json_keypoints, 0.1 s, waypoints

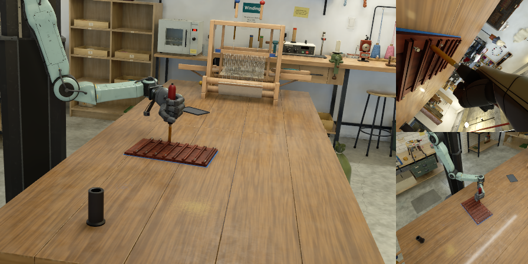R 358 431 147, 85 -51 -8, 50 86 -11, 0, tips 44 78 122, 27 51 78, 7 49 78, -13 43 74. Base. Camera 1913 -158 566, -87 40 -28, 40 91 7
{"arm": {"points": [255.3, 492.8, 156.6, 352.8, 422.6, 148.4, 362.9, 439.7, 146.2], "thumb": [44.0, 77.8, 121.9], "index": [27.1, 50.6, 78.1], "middle": [7.0, 48.7, 77.7], "ring": [-12.9, 43.0, 73.8]}, "base": [0.0, 0.0, 0.000]}

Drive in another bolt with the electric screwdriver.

{"arm": {"points": [255.2, 492.9, 152.5, 352.8, 422.6, 146.3, 363.0, 439.7, 144.4], "thumb": [41.1, 84.8, 116.9], "index": [28.1, 54.9, 66.2], "middle": [6.2, 50.5, 72.7], "ring": [-14.2, 49.1, 61.9]}, "base": [0.5, 0.0, 0.000]}
